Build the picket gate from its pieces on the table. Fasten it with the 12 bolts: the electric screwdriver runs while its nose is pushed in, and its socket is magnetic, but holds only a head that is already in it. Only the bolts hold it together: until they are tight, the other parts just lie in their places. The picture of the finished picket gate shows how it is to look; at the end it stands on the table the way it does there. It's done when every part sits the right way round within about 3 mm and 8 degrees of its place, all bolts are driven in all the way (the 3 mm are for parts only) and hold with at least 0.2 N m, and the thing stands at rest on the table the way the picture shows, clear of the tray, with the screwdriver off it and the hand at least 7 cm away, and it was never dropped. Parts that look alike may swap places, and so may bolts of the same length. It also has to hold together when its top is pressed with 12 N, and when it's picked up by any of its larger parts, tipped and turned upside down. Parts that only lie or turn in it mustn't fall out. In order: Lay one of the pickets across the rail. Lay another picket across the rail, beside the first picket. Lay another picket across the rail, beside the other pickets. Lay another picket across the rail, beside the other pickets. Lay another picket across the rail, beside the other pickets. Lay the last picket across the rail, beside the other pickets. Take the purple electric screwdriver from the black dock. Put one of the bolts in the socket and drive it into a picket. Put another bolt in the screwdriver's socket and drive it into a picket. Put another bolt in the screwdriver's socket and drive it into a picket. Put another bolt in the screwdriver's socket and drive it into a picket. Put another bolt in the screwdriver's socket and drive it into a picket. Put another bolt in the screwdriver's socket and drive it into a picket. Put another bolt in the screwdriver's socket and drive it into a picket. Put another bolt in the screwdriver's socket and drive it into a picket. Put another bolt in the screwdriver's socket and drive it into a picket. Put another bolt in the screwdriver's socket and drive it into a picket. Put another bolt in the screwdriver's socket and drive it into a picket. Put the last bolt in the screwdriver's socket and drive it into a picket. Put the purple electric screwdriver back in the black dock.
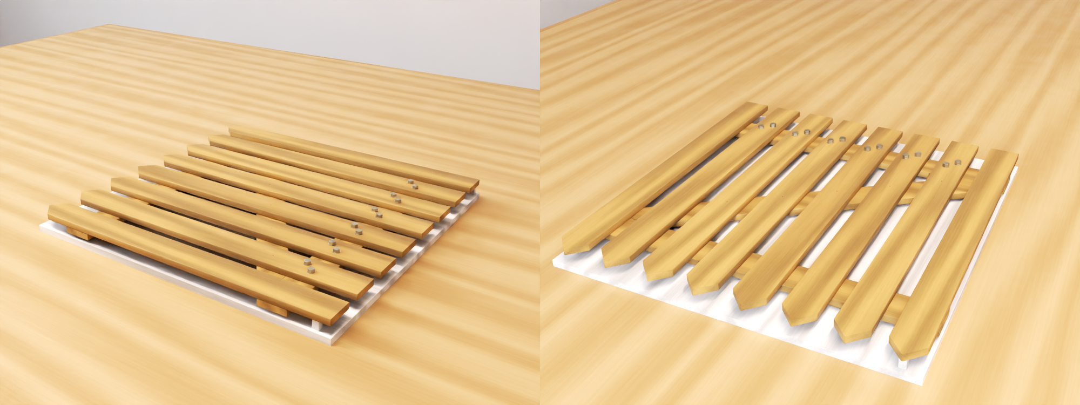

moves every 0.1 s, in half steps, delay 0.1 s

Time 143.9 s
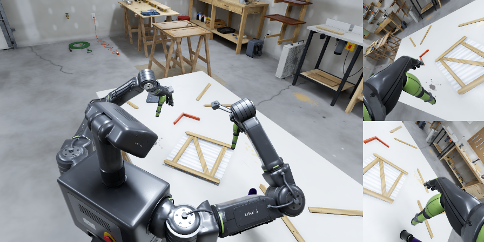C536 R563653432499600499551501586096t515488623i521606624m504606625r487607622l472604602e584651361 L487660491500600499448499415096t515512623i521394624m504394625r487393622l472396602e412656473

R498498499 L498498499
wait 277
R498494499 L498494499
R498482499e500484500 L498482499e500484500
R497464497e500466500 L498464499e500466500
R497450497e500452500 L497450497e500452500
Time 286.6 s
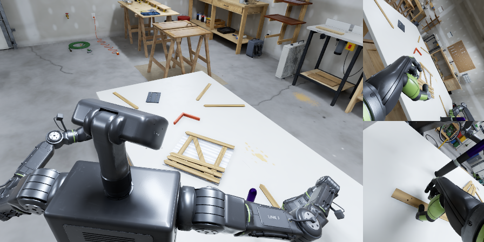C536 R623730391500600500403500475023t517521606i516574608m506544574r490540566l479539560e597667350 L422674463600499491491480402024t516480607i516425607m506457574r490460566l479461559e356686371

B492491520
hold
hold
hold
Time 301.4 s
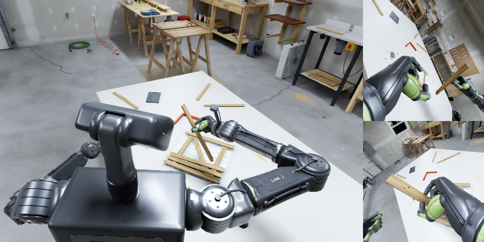C536 R519663463417549527535508593012t517528606i518565607m506545563r490543556l478542551e601633371 L464675456600499498498480402024t516480607i516425607m506457574r490460566l479461559e370691374

R479502522508490535500 L511498496
R479502522505488535500 L510498498
R477502525502486535500 L513498497
R478502526501484534500e477494543 L513498497
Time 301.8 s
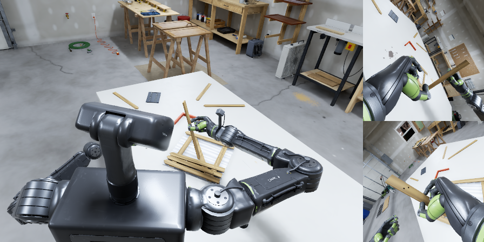C536 R514663469404521520523512596012t517528606i518565607m506545563r490543556l478542551e598638377 L467675455600499498498480402024t516480607i516425607m506457574r490460566l479461559e373692375

R479500529497482532500 L511498496e508510509
R478502526496480527500 L510498498
R482502519495484522500 L507498498
R485496511496488515500 L505494497500500500500
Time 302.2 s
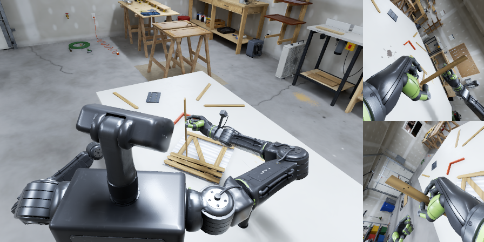C536 R509664474400502508508518598012t517528606i517565607m506545563r490543556l478542551e593636385 L469675455600499498498480402024t516480607i516425607m506457574r490460566l479461559e374694376

R493500505496494507500 L504498495
hold
L500498497
hold
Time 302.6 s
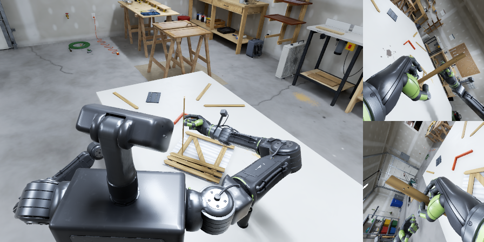C536 R508664476400495503501521598012t517528606i517565607m506545563r490543556l478542551e590635389 L470675455600500498498480402024t516480607i516425607m506457574r490460566l479461559e375694376

hold
B501501499
B505505491
B512511478
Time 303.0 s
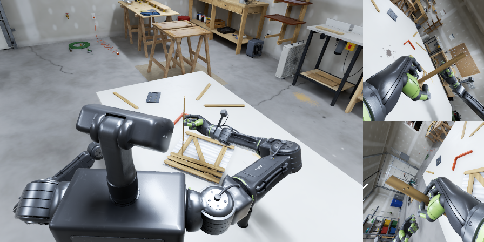C536 R509663476400495504502520598012t517528606i517565607m506545563r490543556l478542551e590635389 L471675456600500497497480402024t516480607i516425607m506457574r490460566l479461559e375694378

B520519463
B527525451
B533531440
B538534432
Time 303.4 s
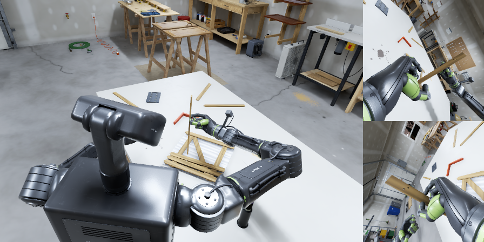C536 R517663480401495515514520597012t517528606i517565607m506545563r490543556l478542551e588635385 L477675464599499485486480403024t516480607i516425607m506457574r490460566l479461559e373694394

R499498502 B541536427
B541536426
R501498498 B540535428
B537533433
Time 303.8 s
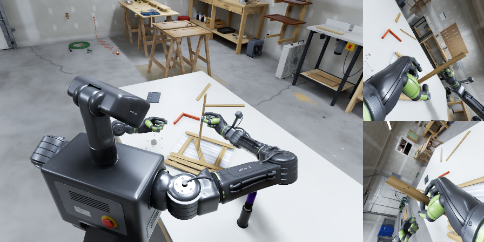C536 R533664486407495536534521592011t517528606i517565607m506545563r490543556l478542551e583635378 L491675479593499464465479409024t516480607i516425607m506457574r490460566l479461559e374694431

B533530441
B526524452
B519517465
R501496493502498501500 B511510480
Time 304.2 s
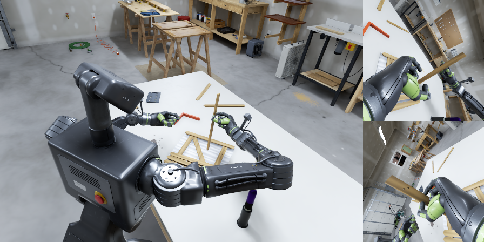C536 R546664488414495551549521585011t517528606i517565607m506545563r490543556l478542551e577635372 L503675488586499450450479416024t516480607i516425607m506457574r490460566l479461559e381694462

B504505491
B502508488
B504518476
B508530460
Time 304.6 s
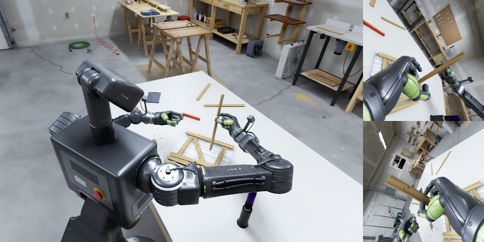C536 R550663485416494554552520583011t517528606i518565607m506545563r490543556l478542551e575635370 L507675487584500446447480418024t516480607i516425607m506457574r490460566l479461559e384695470

B512539448
B515546438
B517551431
B518553426
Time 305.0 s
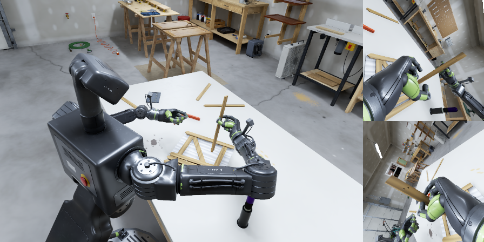C536 R554663482428494569567520572011t517529606i518565607m506545563r490543556l478542551e557635363 L513675492572499431432479429024t516480607i516425607m506457574r490460566l479461559e389694498

B518553426
B517551429
B516547436
B513540445
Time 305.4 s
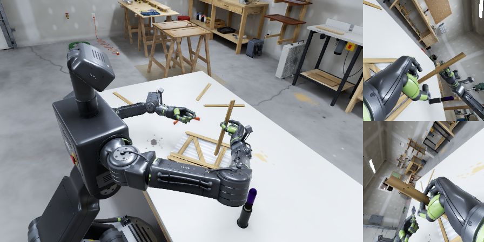C536 R558663475442494581579520558011t517529606i518565607m506545563r490543556l478542551e541635358 L520675493558499418420480443024t516480607i516425607m506457574r490460566l479461559e398694519

B510532456
B506521470
B503510486
hold
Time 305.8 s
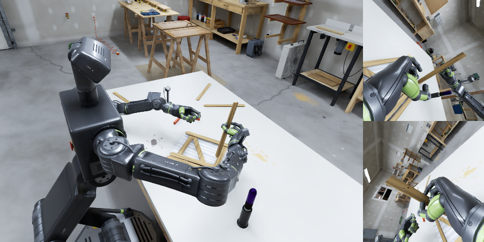C536 R560663472452495587585521548011t517529606i518565607m506545563r490543556l478542551e528635357 L524675494548499412414479453024t516480607i516425607m506457574r490460566l479461559e408694535

hold
hold
hold
hold
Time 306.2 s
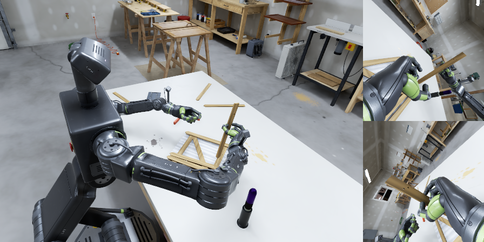C536 R561663470452494587585520548011t517529606i518565607m506545563r490543556l478542551e527635356 L524675493548500412414480453024t516480607i516425607m506457574r490460566l479461559e408694536

hold
hold
hold
hold
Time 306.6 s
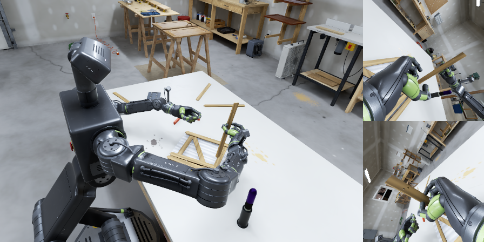C536 R561663471452494587585520548011t517529606i518565607m506545563r490543556l478542551e527635357 L524675493548499412414480453024t516480607i516425607m506457574r490460566l479461559e408694536

hold
hold
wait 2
R489490507498498496500
R477480515495496491500
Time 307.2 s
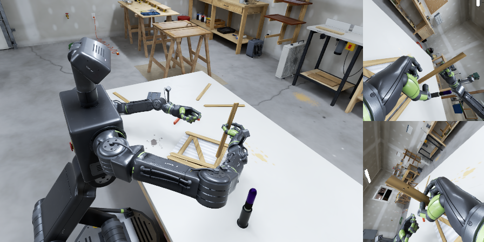C536 R561663471452495587585520548011t517529606i518565607m506545563r490543556l478542551e527635357 L524675493548499412414480453024t516480607i516425607m506457574r490460566l479461559e408694536

R457466530493494486500
R440458541493492484500
R427464548499492486500
R421482552505494491500
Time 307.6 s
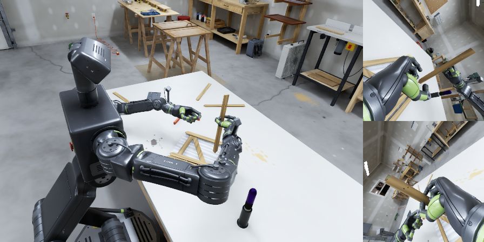C536 R551657478447503585584514552011t517529606i518565607m506545563r490543556l478542551e527632358 L524675493548499412414480453024t516480607i516425607m506457574r490460566l479461559e408694536

R429502545507498498500
R441514534507502504500
R447522527506504508500t501507497
R450530523504506511500
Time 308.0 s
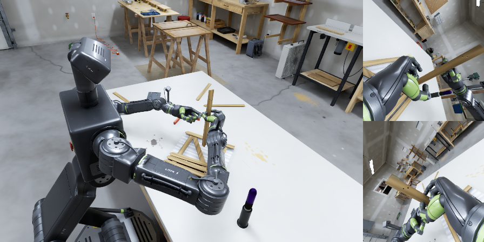C536 R536658487447500585584511553011t517529606i518565607m506545563r490543556l478542551e528646359 L524675493548499412414479453024t516480607i516425607m506457574r490460566l479461559e408694536

R455536520503508513500
R463534516500508513500
R471526513500508510500
R481516508
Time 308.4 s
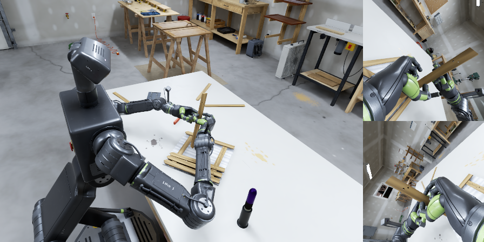C536 R527666491452495587586519548011t517529606i518565607m506545563r490543556l478542551e519676364 L524675493548499412414480453024t516480607i516425607m506457574r490460566l479461559e408694536

R493506502500502503500
hold
R498498499
hold
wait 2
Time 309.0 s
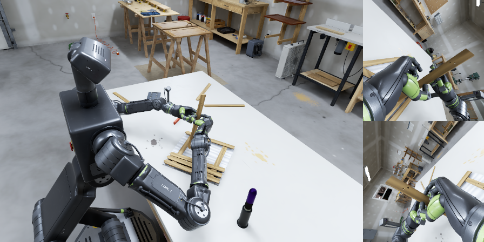C536 R527667492453494588586520547011t517529606i518565607m506545563r490543556l478542551e518679364 L524675493548499412414480453024t516480607i516425607m506457574r490460566l479461559e408694536

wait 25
L501498496498500499500
L506498487493502496500
L509500479491504495500
L511500478494502495500
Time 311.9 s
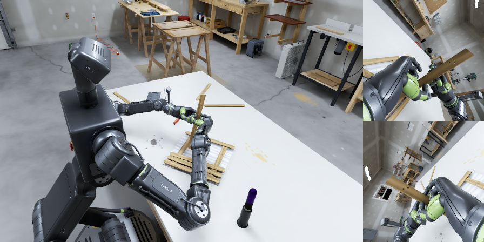C536 R527667492453494588586520548011t517529606i518565607m506545563r490543556l478542551e518678364 L525675492547496412413479455024t516480607i516425607m506457574r490460566l479461559e409695535

L509496479
L505496481
L503496487
hold
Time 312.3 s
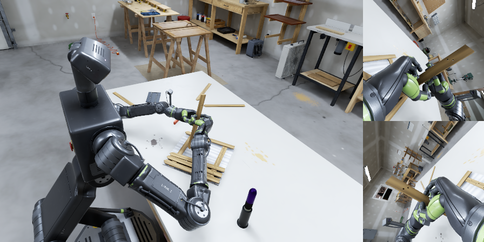C536 R527667492453494588586520548011t517529606i518565607m506545563r490543556l478542551e518679364 L527675488547493412413480455024t516480607i516425607m506457574r490460566l479461559e412697532

hold
L498498499t501495500i501506500
Lt501493500i500502500
Lt500497499i500503499m500500499r500500499l500500499
Lt501494498i501506498m500500497r500500497l501500497
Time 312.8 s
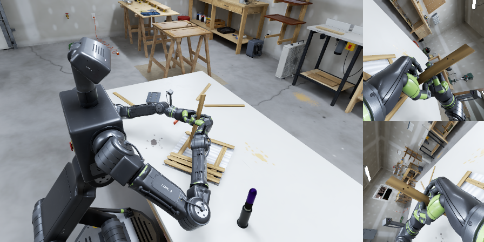C536 R527667492453494588586520548011t517529606i518565607m506545563r490543556l478542551e518679364 L528675487547493412413480455018t517475607i517429607m506457574r490460566l479461559e412698532

Rt500507496 Lt501493497i502509497
Lt501493498m500500497r500500497l501499497
Rt500507497 Lt501494499i501506499m500500497r500500497l500500498
Lt500494499m500500497l500500498
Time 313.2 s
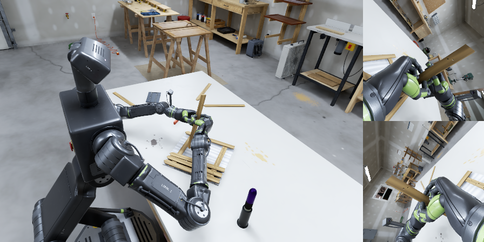C536 R527667492453494588586520548011t517529606i518565607m506545563r490543556l478542551e518678364 L528675487547493412413480455011t517472605i518434606m506457571r490460563l479461556e412698532

Lt501493498i501507498m500500497r500500497l500500498
Lt501492497i501508497m500500497l500499498
Li501509497m500500497r500499497l500499498
Lm500500497l500499498
